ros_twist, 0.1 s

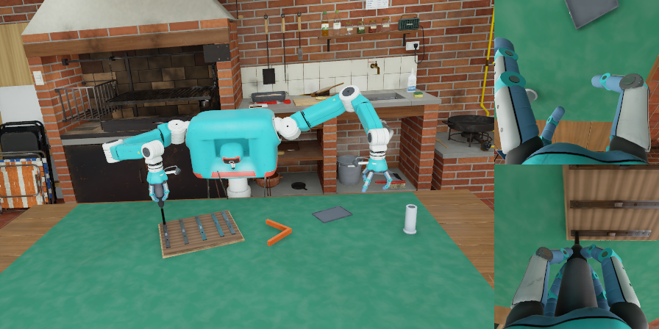R 414 -265 904, 0 -1 -100, 93 -37 0, 22, tips 0 -17 123, 16 0 123, 0 19 122, -18 0 123. L 301 641 892, 0 0 -100, -64 -77 0, 60, tips 0 37 117, 96 0 109, 0 -36 117, -96 0 109. Base. Camera 1813 335 1543, -93 -14 -33, -13 99 -7

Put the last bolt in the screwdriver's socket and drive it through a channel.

right_twist: {linear: {x: 0.004, y: -0.002, z: -0.005}, angular: {x: 0.00, y: 0.00, z: 0.00}}
right_gripper: {position: 0.007}
right_thumb: {thumb_x: 0.000, thumb_y: 0.000, thumb_z: 0.000}
right_index: {index_x: 0.000, index_y: 0.000, index_z: 0.000}
right_middle: {middle_x: 0.000, middle_y: 0.000, middle_z: 0.000}
right_ring: {ring_x: 0.000, ring_y: 0.000, ring_z: 0.000}
left_twist: {linear: {x: 0.000, y: 0.000, z: 0.000}, angular: {x: 0.00, y: 0.00, z: 0.00}}
left_gripper: {position: 0.060}
left_thumb: {thumb_x: 0.000, thumb_y: 0.000, thumb_z: 0.000}
left_index: {index_x: 0.000, index_y: 0.000, index_z: 0.000}
left_middle: {middle_x: 0.000, middle_y: 0.000, middle_z: 0.000}
left_ring: {ring_x: 0.000, ring_y: 0.000, ring_z: 0.000}
cmd_vel: {linear: {x: 0.000, y: 0.000}, angular: {z: 0.00}}
